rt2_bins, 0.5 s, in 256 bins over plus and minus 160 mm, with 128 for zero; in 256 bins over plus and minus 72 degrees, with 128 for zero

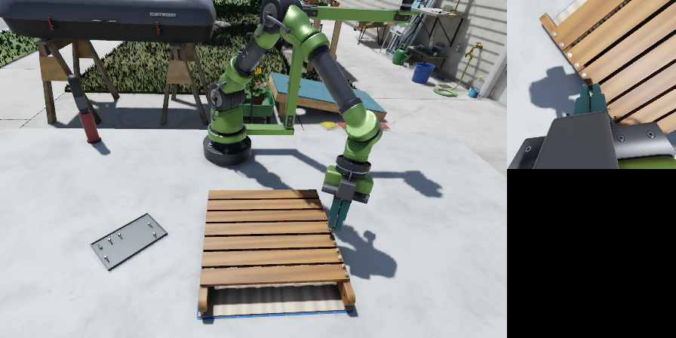R 423 247 89, 26 -13 -96, -43 -90 0, 6. Camera 838 10 551, -80 8 -60, 7 100 5

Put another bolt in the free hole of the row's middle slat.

0 127 129 123 129 128 129 255
